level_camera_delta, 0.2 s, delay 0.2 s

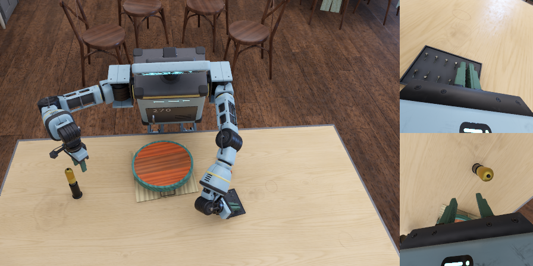R -492 1248 1009, 0 100 1, -77 0 64, 44. L 212 1477 958, 75 57 34, 42 0 -91, 6. Base. Camera 1495, 2 71 70, 100 -3 0

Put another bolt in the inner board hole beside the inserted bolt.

R500500500 L499493501500500501494 B500500500
